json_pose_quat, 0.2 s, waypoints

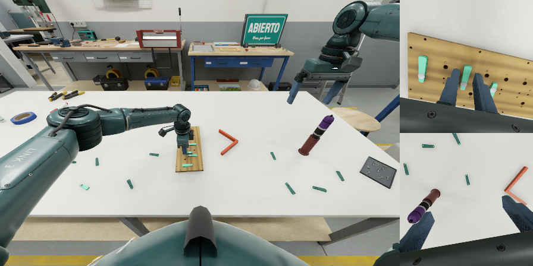R 530 -362 322, 0 0 -100, 2 100 0, 110. L 554 74 42, 1 0 -100, 100 7 1, 23. Base. Head 0 42. Camera 113 0 547, 74 0 -67, 0 -100 0
{"right": {"position": [0.530, -0.362, 0.322], "rotation": [0.002, -0.008, -1.000, 0.002], "gripper": 0.110}, "left": {"position": [0.554, 0.074, 0.042], "rotation": [0.003, 0.682, 0.731, 0.003], "gripper": 0.023}, "base": [0.000, 0.000, 0.000], "head": [0.003, 0.733]}

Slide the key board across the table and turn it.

{"right": {"position": [0.530, -0.363, 0.322], "rotation": [0.001, -0.003, -1.000, 0.007]}, "left": {"position": [0.554, 0.078, 0.027], "rotation": [0.004, 0.682, 0.732, 0.004]}}
